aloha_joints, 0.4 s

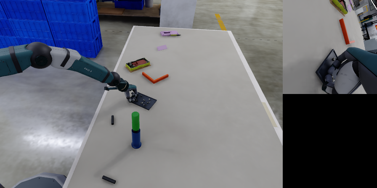R joints 51 84 50 7 -35, 523 -574 762, -20 -31 -93, 92 -39 -7, 0, tips 17 36 106, 19 54 107, 7 45 63. Torso joints 710. Base. Camera -297 -730 1551, 74 10 -66, 14 -99 0
[0.883, 1.475, 0.868, 0.130, -0.618, 0.00, 0.017, 0.036, 0.106, 0.019, 0.054, 0.107, 0.007, 0.045, 0.063, 0.710, 0.000, 0.000, 0.000]

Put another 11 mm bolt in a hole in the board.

[0.883, 1.441, 0.901, 0.134, -0.619, 0.00, 0.018, 0.042, 0.104, 0.019, 0.049, 0.105, 0.007, 0.045, 0.063, 0.710, 0.000, 0.000, 0.000]
